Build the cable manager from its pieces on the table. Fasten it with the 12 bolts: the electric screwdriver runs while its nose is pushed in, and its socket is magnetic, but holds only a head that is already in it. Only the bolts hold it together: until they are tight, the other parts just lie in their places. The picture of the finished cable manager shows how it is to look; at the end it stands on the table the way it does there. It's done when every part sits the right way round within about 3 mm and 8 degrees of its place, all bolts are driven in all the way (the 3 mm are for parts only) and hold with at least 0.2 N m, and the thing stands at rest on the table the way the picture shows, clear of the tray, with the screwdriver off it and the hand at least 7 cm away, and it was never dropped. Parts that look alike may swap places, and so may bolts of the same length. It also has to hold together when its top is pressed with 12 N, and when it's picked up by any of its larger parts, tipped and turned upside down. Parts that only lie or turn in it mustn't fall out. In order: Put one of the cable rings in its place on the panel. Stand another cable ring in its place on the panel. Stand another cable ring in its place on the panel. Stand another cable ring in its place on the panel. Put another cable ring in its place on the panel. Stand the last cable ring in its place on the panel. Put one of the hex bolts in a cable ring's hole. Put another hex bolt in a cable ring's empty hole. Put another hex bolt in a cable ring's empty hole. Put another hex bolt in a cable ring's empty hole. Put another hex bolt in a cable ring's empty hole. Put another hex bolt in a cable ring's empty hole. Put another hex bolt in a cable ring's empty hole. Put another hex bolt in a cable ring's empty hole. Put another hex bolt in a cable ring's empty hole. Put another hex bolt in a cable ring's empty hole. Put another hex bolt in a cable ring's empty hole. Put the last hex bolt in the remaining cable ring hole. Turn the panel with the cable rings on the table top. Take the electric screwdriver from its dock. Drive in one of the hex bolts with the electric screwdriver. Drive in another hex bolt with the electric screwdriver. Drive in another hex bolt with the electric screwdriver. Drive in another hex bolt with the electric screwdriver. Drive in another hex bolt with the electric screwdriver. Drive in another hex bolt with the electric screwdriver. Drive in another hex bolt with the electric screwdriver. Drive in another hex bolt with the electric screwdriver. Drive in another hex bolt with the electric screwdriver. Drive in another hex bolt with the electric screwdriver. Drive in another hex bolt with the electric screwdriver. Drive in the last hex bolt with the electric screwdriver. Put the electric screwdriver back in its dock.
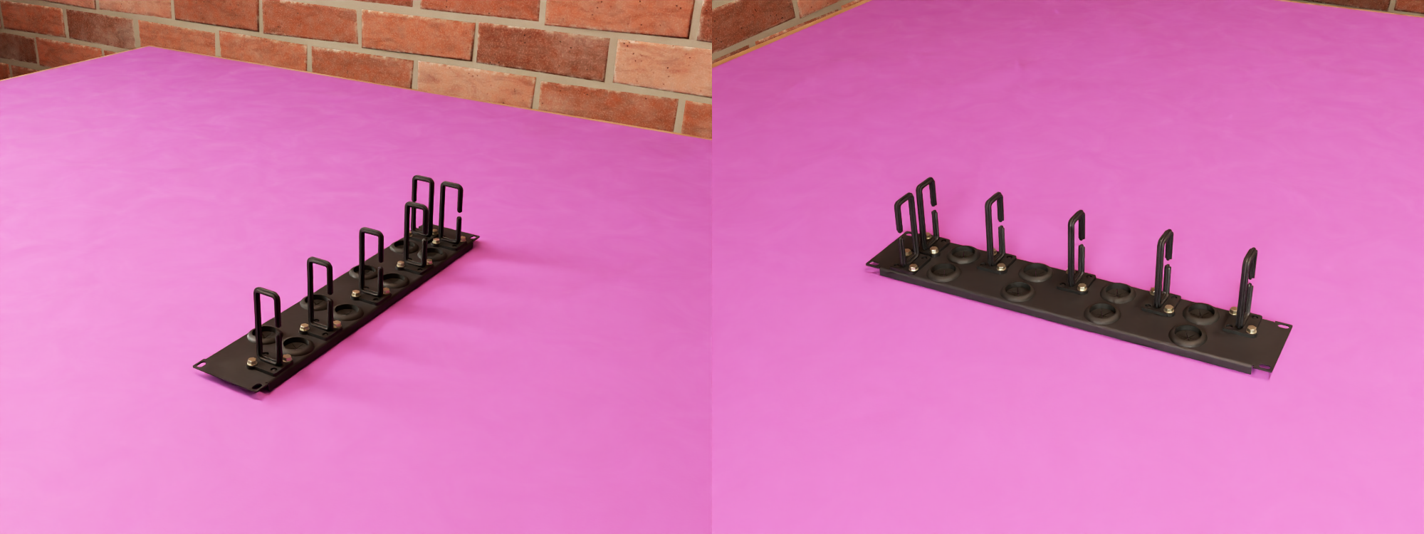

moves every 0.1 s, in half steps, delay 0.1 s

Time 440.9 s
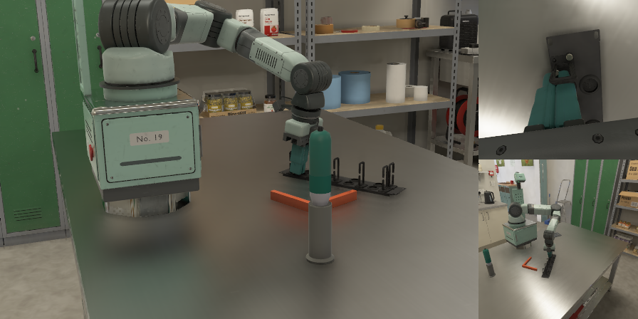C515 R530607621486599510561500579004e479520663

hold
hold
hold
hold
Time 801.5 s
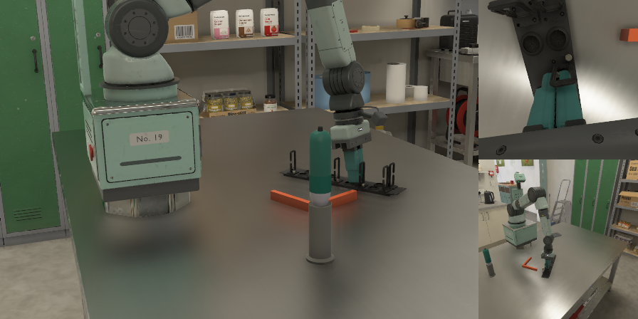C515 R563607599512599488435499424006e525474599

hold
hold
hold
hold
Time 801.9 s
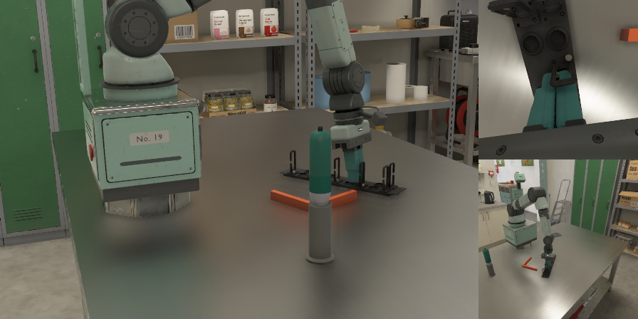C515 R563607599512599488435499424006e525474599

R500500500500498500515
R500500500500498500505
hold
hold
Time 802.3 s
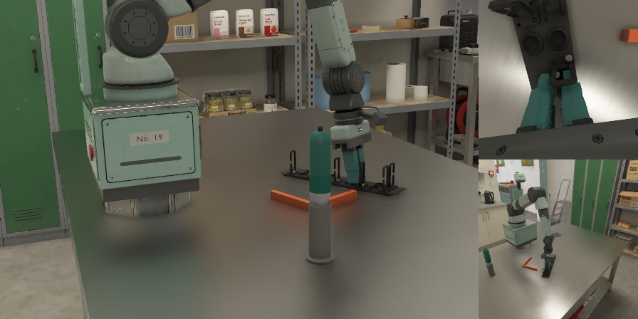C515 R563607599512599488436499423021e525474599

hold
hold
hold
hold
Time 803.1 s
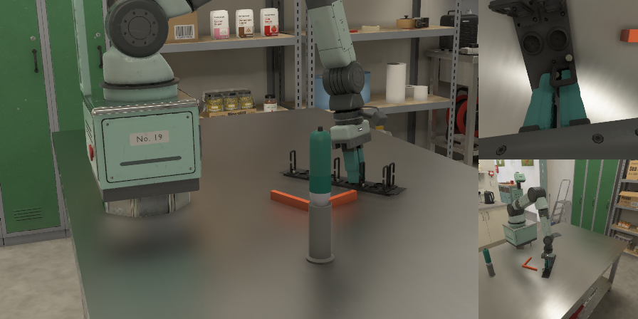C515 R563607599512599488436499423011e525474599

hold
hold
hold
hold
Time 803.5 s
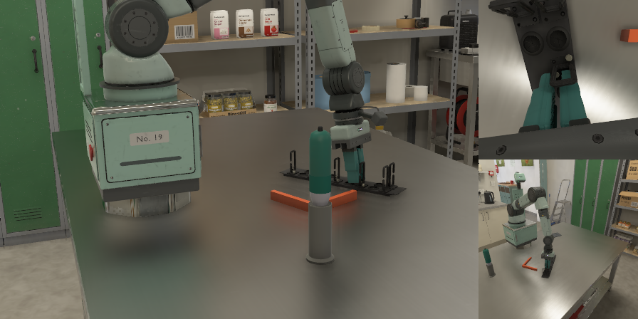C515 R563607599512599488436499423011e525474599

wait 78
R500496502
R498488502
R495474505
R489458508
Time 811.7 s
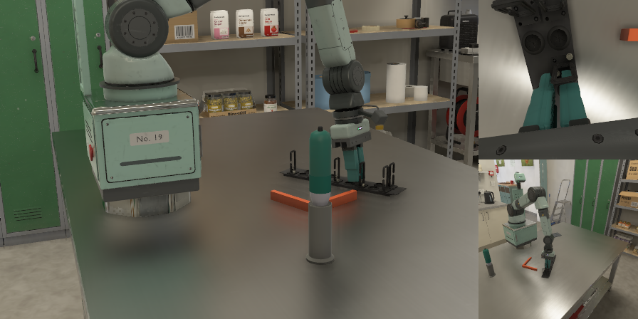C515 R562605599512599488436499423011e524471598

R482444515500500502500
R475438522501500504500e467448495
R460446530503498508500
R446458543505496509500
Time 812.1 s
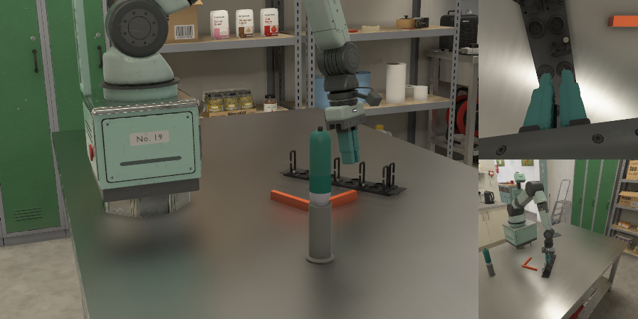C515 R558594603511599489436499423011e518461597

R431478551506496513500
R422494558507496517500
R416504559509496519500
R414506560511496521500
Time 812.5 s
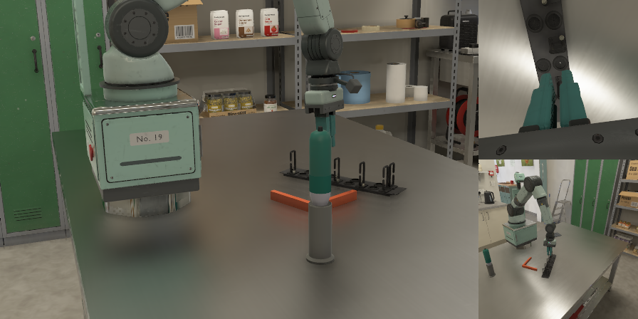C515 R545590613502600493439496421011e515457597

R414506558511496521500
R414506560511496521500
R418504561511496519500
R417504563511496519500
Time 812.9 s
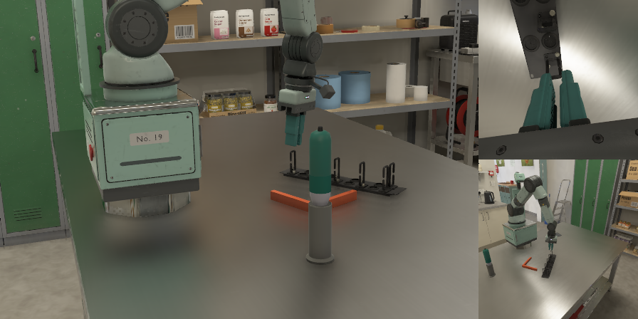C515 R526591625488599501442494419011e515458597

R414504560511496519500
R414502560511496521500
R412500560511496521500
R415498555511496519500
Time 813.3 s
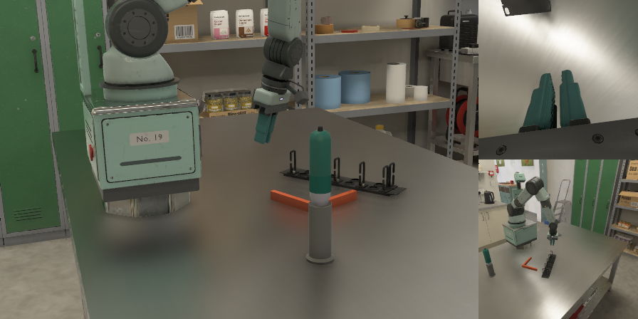C515 R505591640472596509446492416011e518462600

R414498558511496519500
R414500562513496518500
R410500562513496518500
R409500556513496518500
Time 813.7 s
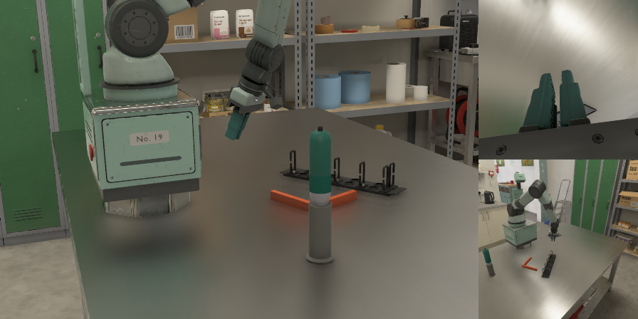C515 R489591651461591514449492414011e520467603

R409504554513496518500
R409508554513496520500
R413508556513496518500
R417506555513498518500
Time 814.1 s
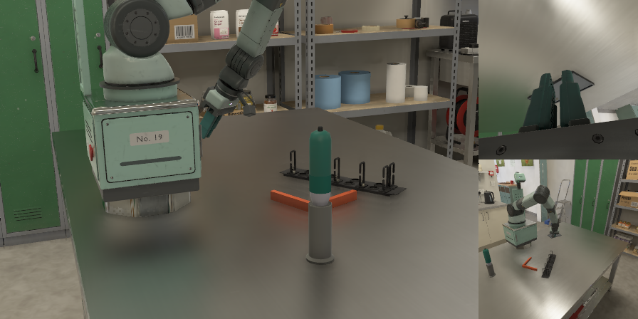C515 R467592665447582522453493412011e524480612

R418504557513498518500
R416502561513498518500
R416504561513498518500
R414506562513498518500
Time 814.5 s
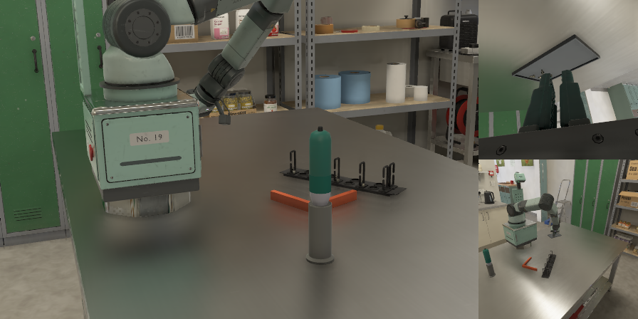C515 R449593678436572528456495410011e524494621

R416508559513496516500
R420512557513498516500
R433520551512498514500
R448528542510500511500
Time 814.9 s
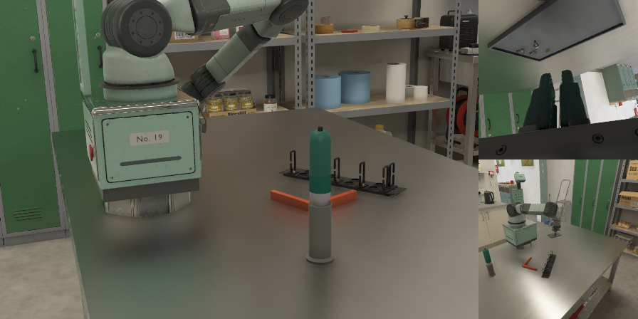C515 R433595689428562531458497409011e522507628

R466530527507500507500
R480528513
R493522505502500502500
R500516500
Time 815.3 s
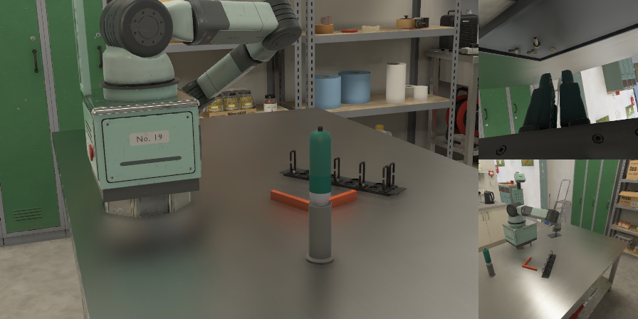C515 R424601695425556534459500409011e520521633

hold
R502504498
hold
hold
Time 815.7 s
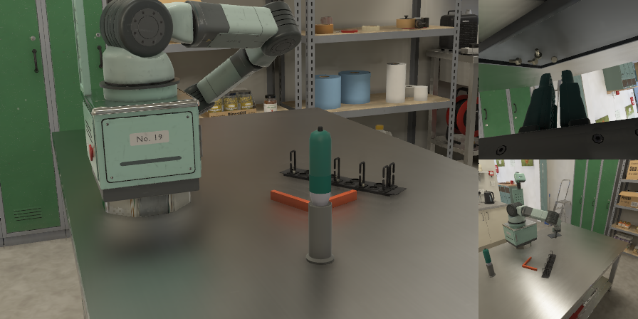C515 R425603695424556534459500409011e520523632

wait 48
R500502500
R500508500500506500500
R500512500500508500500
R500514500500506500500
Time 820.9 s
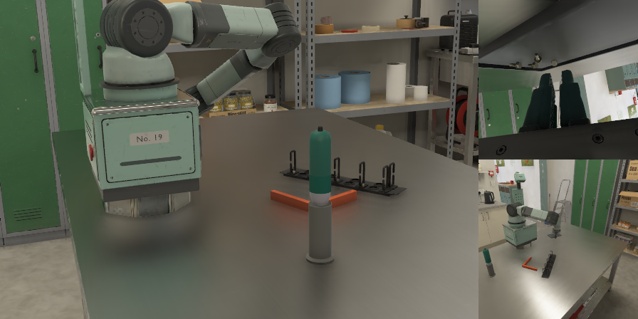C515 R425604695426556537456500410011e520524632

R502512502500504500500
R500510502
R500506500
R500504498
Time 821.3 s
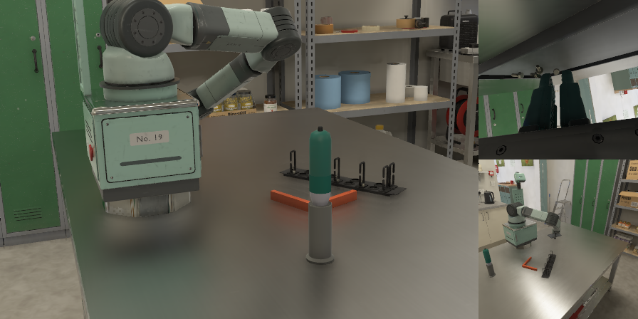C515 R425606695426556538454500411011e520526632

R500502498500500500489
hold
hold
hold
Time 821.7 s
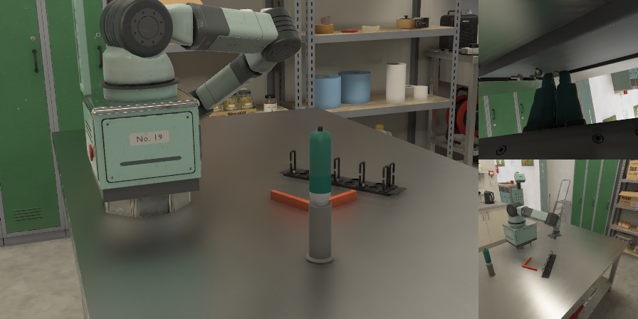C515 R425607695426556538454500411006e520526632

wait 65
R502496500
R502492498
R511488492498500498500
R524486486497500494500
R541482474495500493500
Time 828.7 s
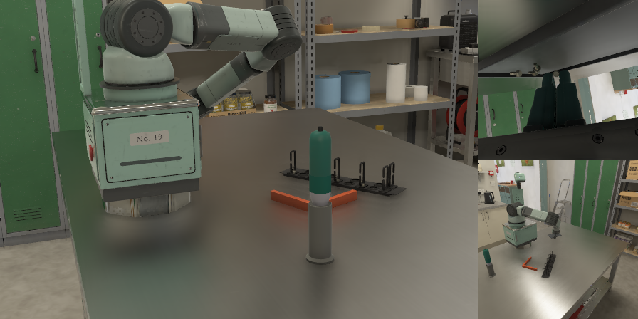C515 R427605694427557537454499411006e521521631

R554478457493500491500
R569476447490502487500
R580478443488502486500
R584482443487502484500
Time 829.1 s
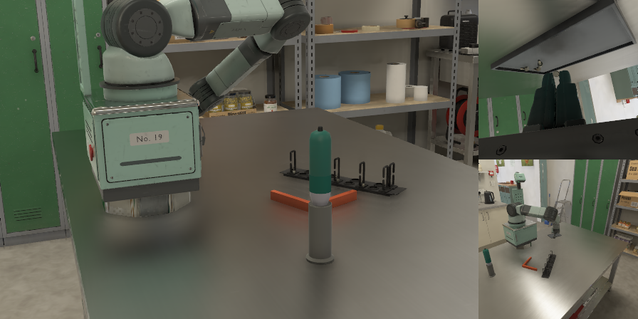C515 R437601686431563535453498412006e525510625

R587488444487502484500
R584488443487502484500e502420459
R586484440487502484500
R586482438489502483500
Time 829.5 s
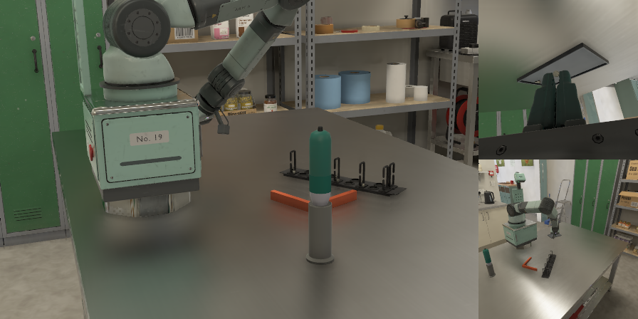C515 R455597674440574530451496413006e527493616

R583482437490502485500
R582486439488502486500
R584488441487502484500
R588490440487502484500
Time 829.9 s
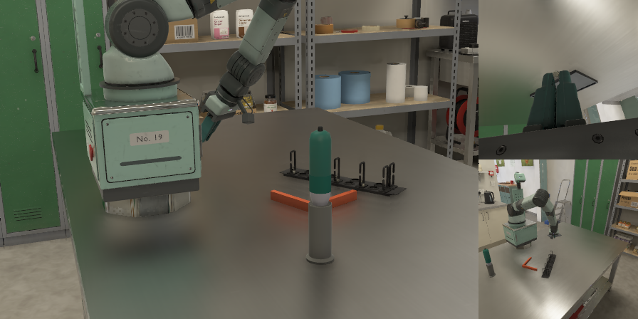C515 R476593659451584524449495414006e525475602

R588492442489502483500
R585490445489502483500e480454475
R586488440489502483500
R582486441489504483500
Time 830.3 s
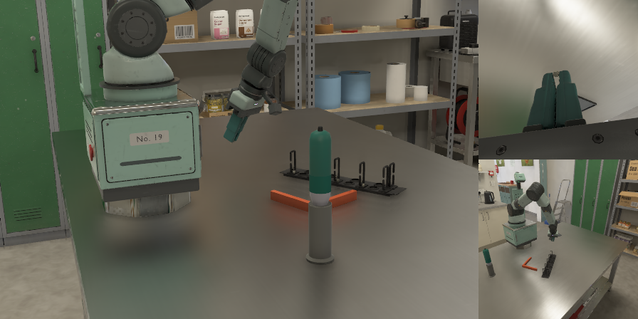C515 R492591648460590519447494415006e523468597

R584484439487504484500
R586484440489502483500
R586486440489502483500
R588486438489504481500
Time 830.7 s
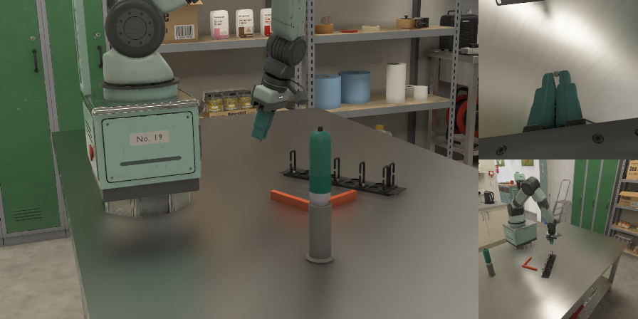C515 R513588633473596512444495417006e518459589

R586484438489504481500
R586484442489504483500
R587486446489504483500
R585488447489504483500
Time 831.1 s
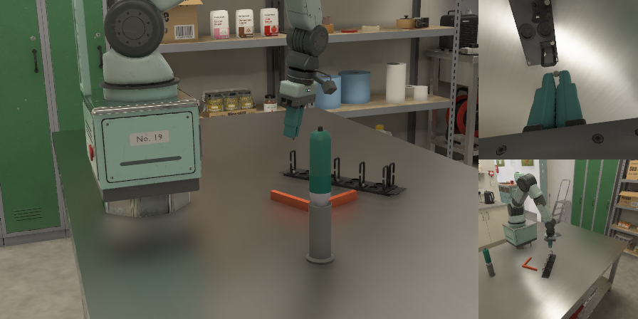C515 R529585622484599506441496419006e516456586

R586488442489502481500
R584486443491502481500
R580484443491504483500
R578486444491504483500
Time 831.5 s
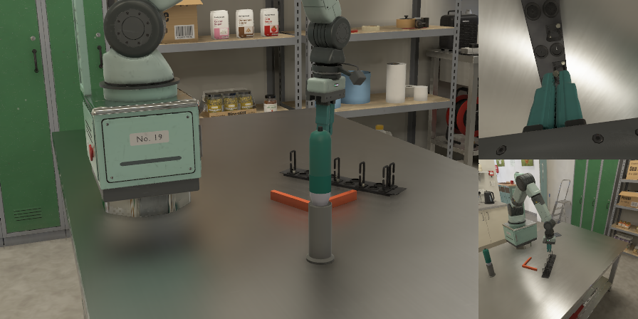C515 R550581608499600498439498421006e515454583

R582490441491504483500
R573500446492504485500
R560514453492502487500
R544536467495502491500
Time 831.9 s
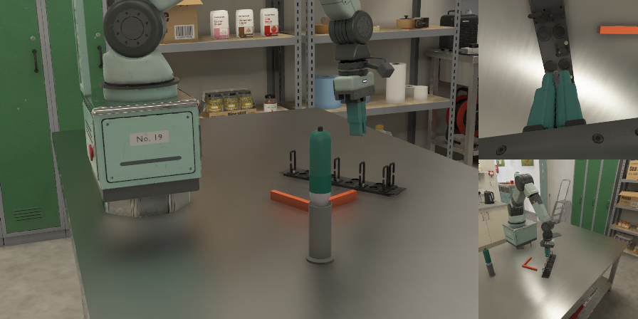C515 R564580598508599493436500423006e516456582

R529558479497500494500
R521572489499500496500
R515578494
R510570497
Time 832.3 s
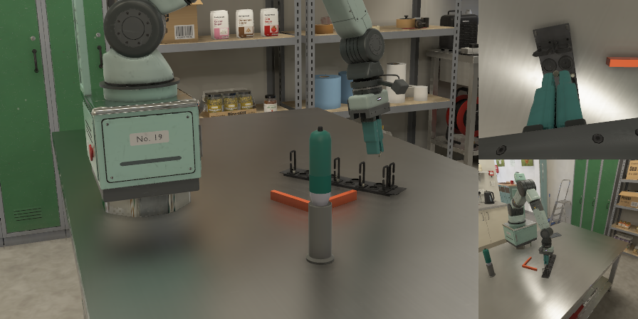C515 R572593592513599490436501423006e525468584

R506552497
R503538495
R499524496
R498512498
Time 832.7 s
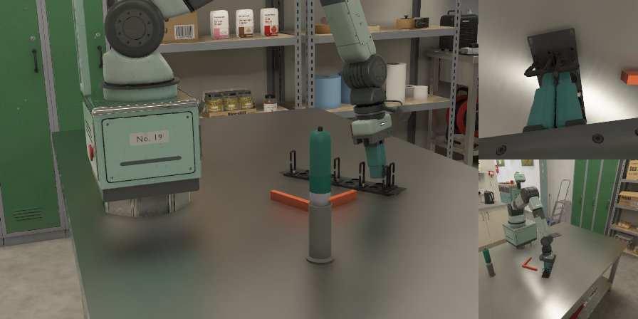C515 R573604591513599490436501423006e528475586

hold
hold
R500500500
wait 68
R500502498
R501506496498502500500
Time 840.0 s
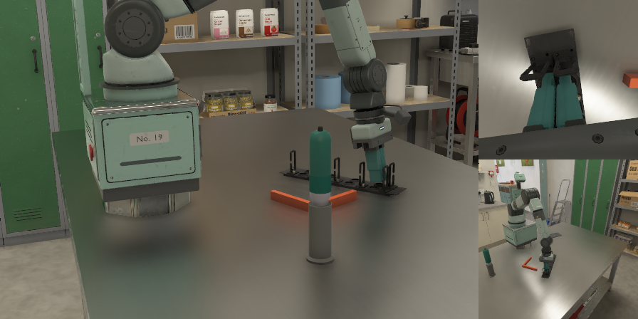C515 R573605591514599490436501423006e529475586

R503510493
R501508496
R499504496
hold
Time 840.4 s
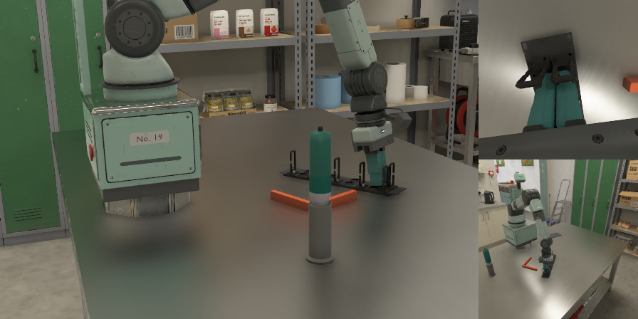C515 R573607590513599489435500424006e529476586

R500502498
hold
hold
hold
